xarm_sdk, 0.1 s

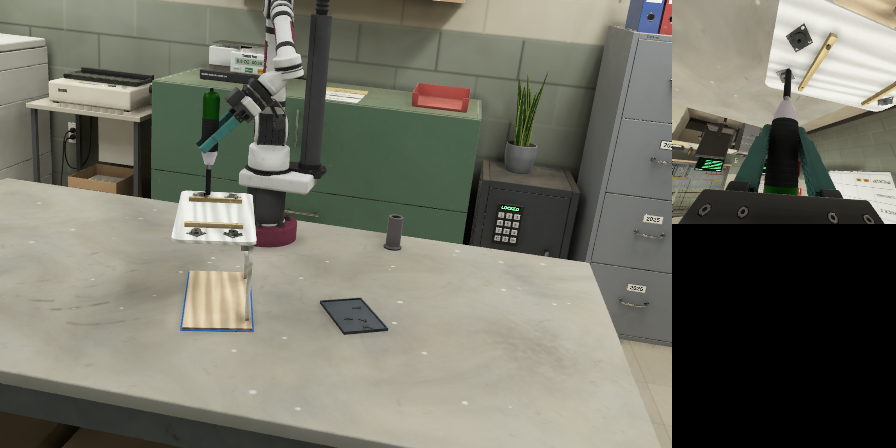R 322 -57 305, 36 -62 -70, 87 50 0, 36. Camera 1778 473 669, -94 -15 -32, -19 98 9
arm.set_servo_cartesian([321.9, -57.2, 305.5, -180.0, 45.4, 120.0])
arm.set_gripper_position(378)

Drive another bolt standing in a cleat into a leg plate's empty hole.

arm.set_servo_cartesian([322.0, -57.3, 303.7, -180.1, 45.3, 119.8])
arm.set_gripper_position(5)
